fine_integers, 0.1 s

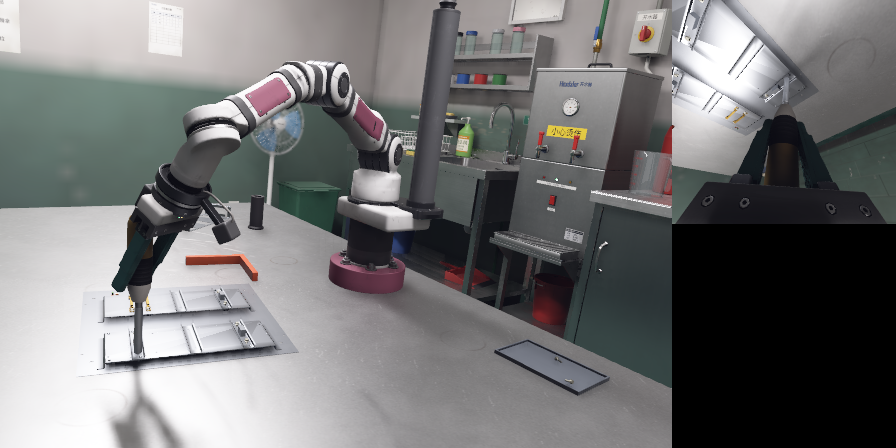R 543 162 121, 26 -42 -87, 86 51 0, 33. Camera 711 862 376, -57 -79 -22, -82 56 10
54302,16204,12133,13170,23181,-3446,3333

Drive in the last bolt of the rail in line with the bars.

54275,16151,11806,13189,23188,-3469,57
